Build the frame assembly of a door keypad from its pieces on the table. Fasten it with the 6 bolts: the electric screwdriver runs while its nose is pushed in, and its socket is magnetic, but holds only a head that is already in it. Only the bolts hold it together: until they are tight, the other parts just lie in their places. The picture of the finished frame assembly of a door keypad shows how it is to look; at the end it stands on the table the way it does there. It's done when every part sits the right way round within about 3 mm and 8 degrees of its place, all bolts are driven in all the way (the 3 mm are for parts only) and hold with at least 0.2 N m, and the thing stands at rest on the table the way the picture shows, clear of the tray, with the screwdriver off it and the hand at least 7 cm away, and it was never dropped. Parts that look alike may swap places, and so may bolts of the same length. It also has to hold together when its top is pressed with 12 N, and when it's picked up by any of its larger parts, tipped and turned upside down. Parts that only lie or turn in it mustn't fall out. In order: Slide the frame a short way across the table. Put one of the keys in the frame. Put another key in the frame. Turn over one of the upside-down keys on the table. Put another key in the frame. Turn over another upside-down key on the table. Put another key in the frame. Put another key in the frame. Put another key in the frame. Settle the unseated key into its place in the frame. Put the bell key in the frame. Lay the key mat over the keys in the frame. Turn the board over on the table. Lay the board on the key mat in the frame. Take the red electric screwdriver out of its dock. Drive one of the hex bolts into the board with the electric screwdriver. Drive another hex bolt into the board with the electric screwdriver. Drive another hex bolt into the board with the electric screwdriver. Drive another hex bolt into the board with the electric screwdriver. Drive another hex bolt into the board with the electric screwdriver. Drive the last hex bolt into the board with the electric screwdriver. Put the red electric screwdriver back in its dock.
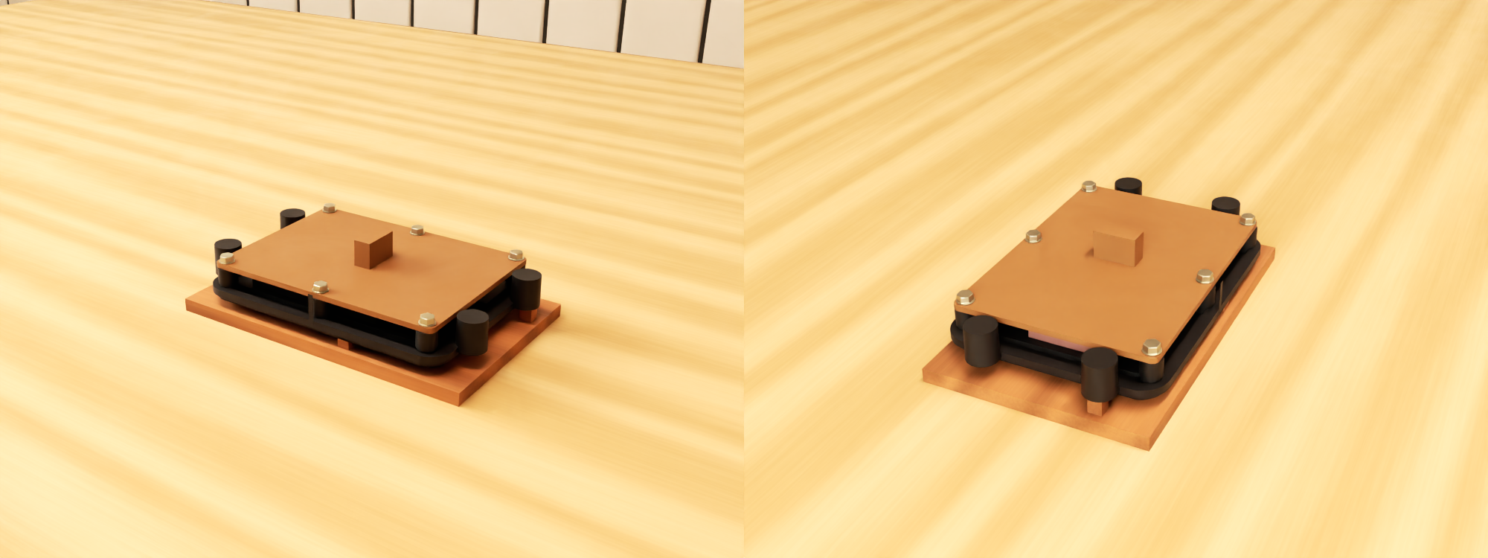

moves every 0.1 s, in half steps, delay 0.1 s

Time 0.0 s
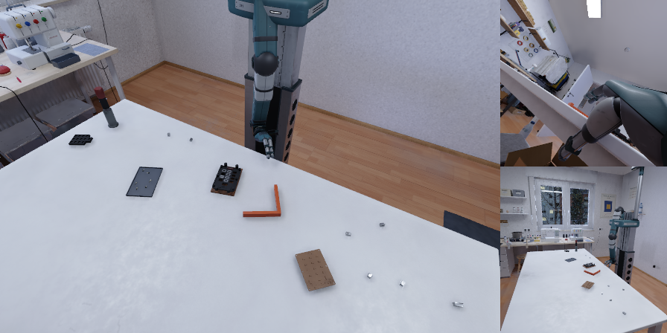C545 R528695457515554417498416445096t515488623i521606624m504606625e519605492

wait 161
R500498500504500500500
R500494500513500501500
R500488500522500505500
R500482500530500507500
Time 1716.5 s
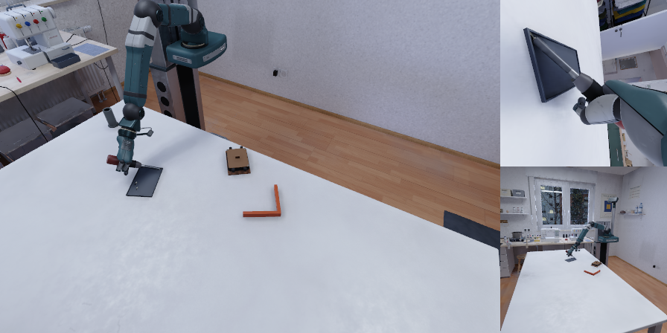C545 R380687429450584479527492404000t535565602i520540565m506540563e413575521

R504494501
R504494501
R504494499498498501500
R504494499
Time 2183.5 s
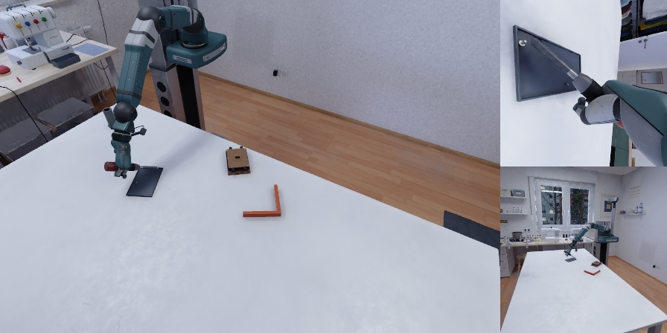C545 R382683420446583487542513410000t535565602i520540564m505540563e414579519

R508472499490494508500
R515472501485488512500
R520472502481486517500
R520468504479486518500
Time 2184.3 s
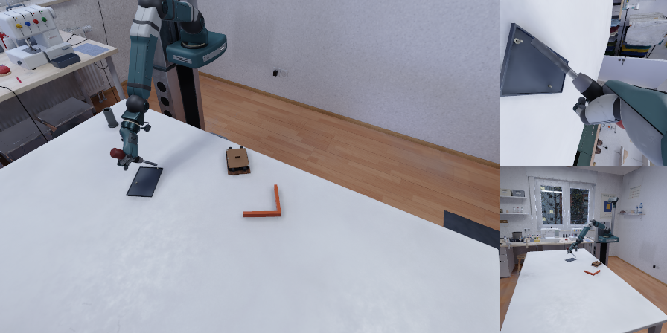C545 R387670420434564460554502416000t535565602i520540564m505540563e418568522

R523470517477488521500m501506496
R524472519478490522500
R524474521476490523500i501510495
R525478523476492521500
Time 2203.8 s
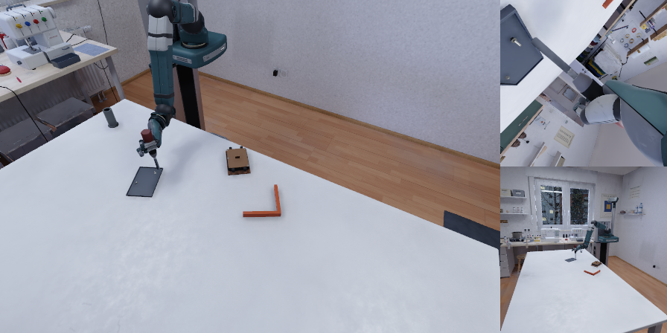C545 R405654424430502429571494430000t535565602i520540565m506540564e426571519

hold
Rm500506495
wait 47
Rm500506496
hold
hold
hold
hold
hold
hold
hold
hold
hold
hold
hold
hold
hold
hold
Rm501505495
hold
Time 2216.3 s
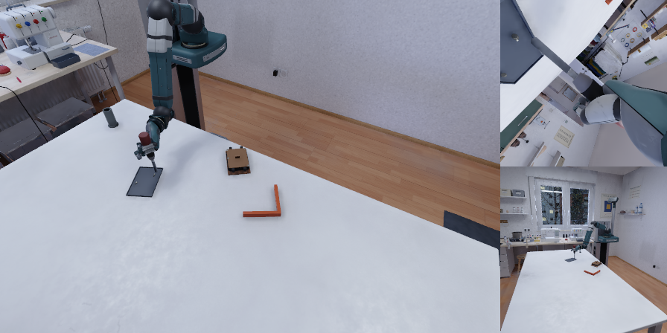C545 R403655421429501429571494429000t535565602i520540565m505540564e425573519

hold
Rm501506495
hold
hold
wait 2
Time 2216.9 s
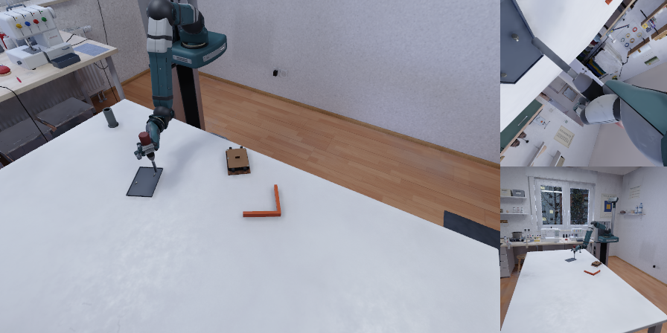C545 R403655421429501429571494429000t535565602i520540565m505540564e425573519

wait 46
R500502500
R500512500
R497520499
R497520499
R498514501
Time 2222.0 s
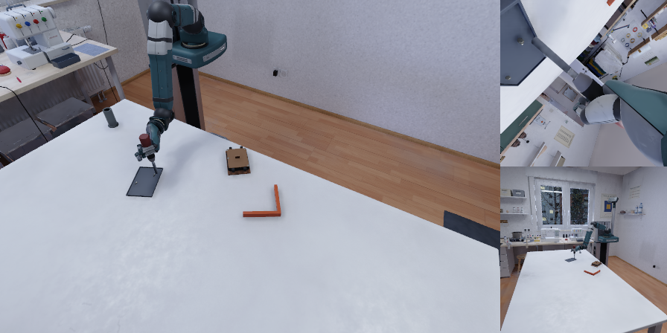C545 R403657420429501429570494429000t535565602i520540565m505540564e425576518

R495506504
R491502505
R489498506499502498500
R487498505
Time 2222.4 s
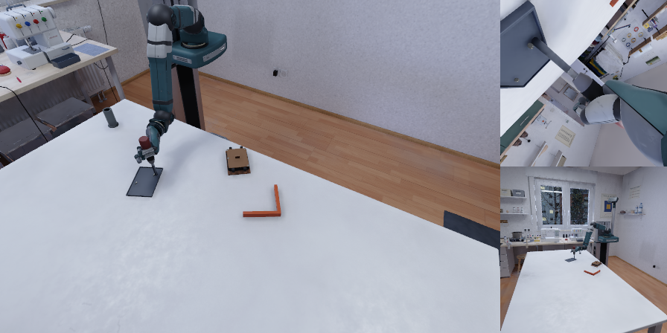C545 R402659421429501430570494429000t535565602i520540565m505540564e425577517

R486498503500502500500
R488498502
R487498500502502499500
R487498498
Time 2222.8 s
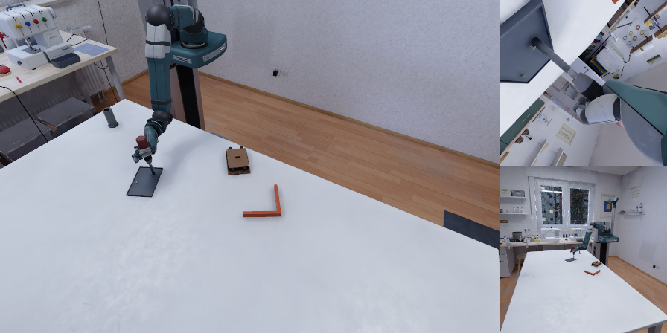C545 R399659422428501431569493428000t535565602i520540565m505540564e423577517

R488498496499502498500
R490500495
R492500494
R494498494502500499500
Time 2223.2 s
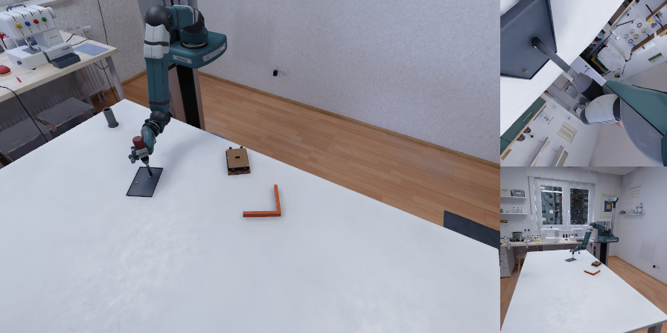C545 R396659421427501432568493427000t535565602i520540565m505540564e422578517

R495498491m499506495
R497498491
R499500490
R499498490m500506495
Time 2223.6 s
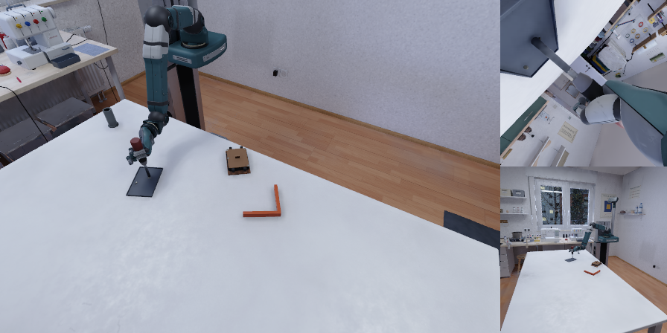C545 R395659419426501432567493426000t535565602i520540565m505540564e422579517

R500498489
R503498490
Rm501506495
hold
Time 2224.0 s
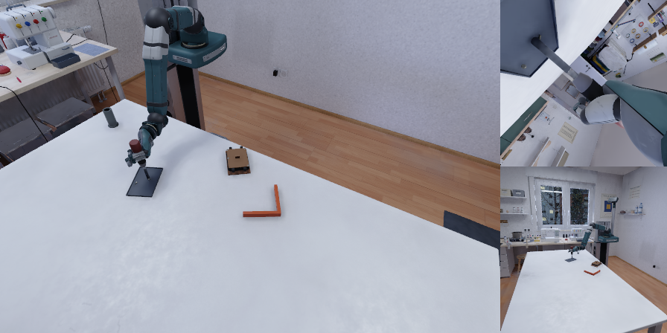C545 R395659416427501432568493427000t535565602i520540565m505540564e422580517

R498496501
R498494501
R498492501
R503488501
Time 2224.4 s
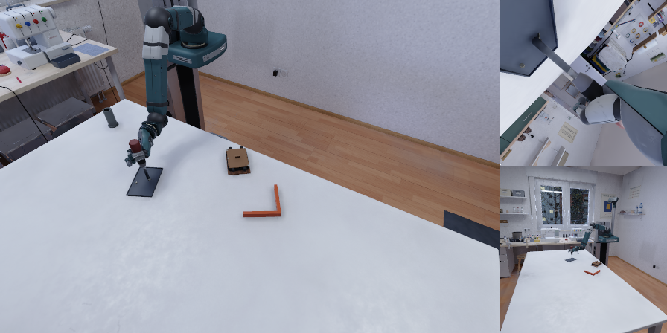C545 R395659416426501432568493427000t535565602i520540565m506540563e422580517

R511484502
R522486501500496500500
R525490500
R521494499500496500500
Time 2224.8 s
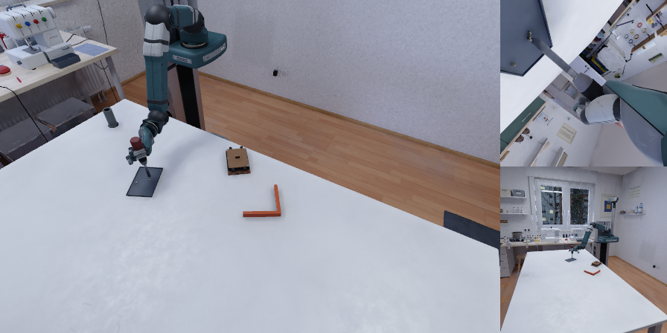C545 R397656416427501431569493427000t535565602i520540565m506540563e423577518

R511498500
hold
R502498499501500497500
R500498500
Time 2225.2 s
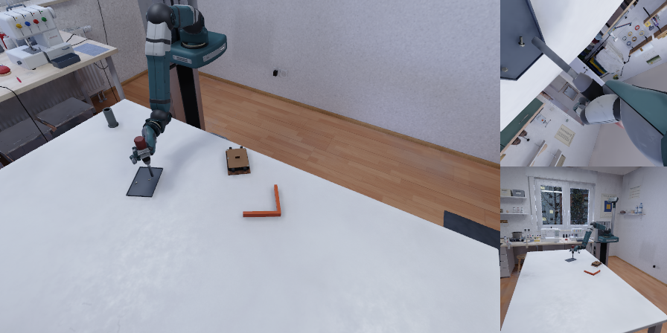C545 R400656416428500430570494429000t535565602i520540565m506540563e424577518

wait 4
Rm500507495
hold
hold
hold
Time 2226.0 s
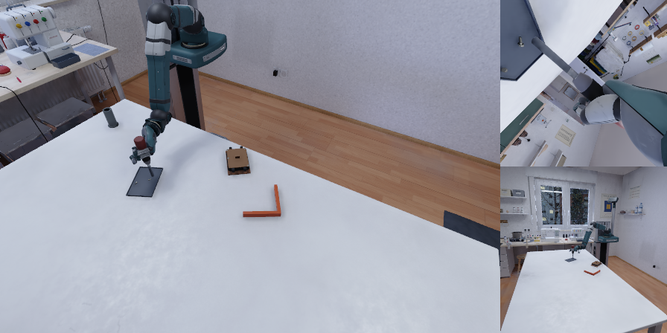C545 R400656416428501430570493428000t535565602i520540565m505540563e424576518

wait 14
Rm499507496
hold
hold
hold
Rm501506495
hold
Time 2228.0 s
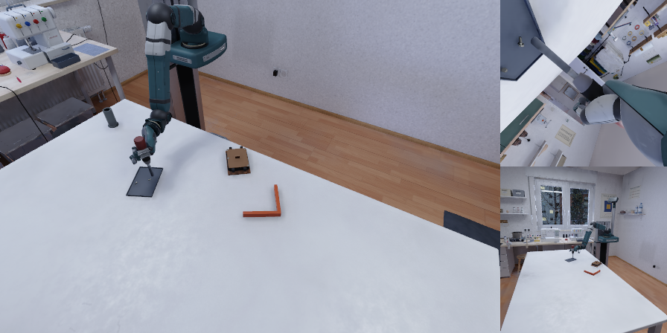C545 R400656416428501430570493428000t535565602i520540565m505540564e424576518

R495502498
R485506493500502500500
R482510491
R485510494500502500500
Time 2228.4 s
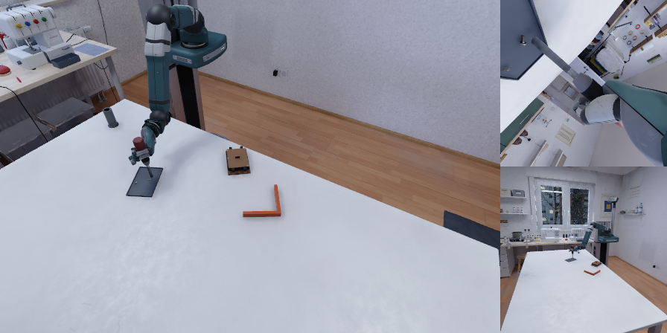C545 R399656415428501431569493428000t535565602i520540565m505540564e424578517

R494506500
R500504506
R504502511
R508500516
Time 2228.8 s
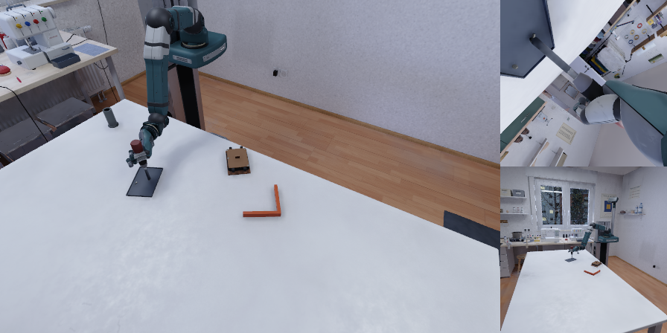C545 R397658415427500431568493427000t535565602i520540565m505540564e423580517

R509498520
R510498522
R512498523502498499500
R513500525
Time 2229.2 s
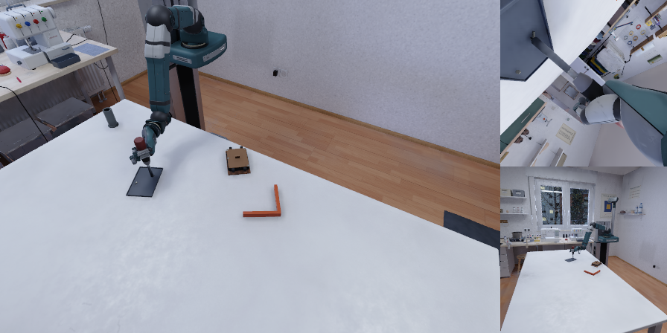C545 R399658419428501431569493428000t535565602i520540565m505540564e423578517

R511500526
R511500526
R510498524499498498500
R510498524
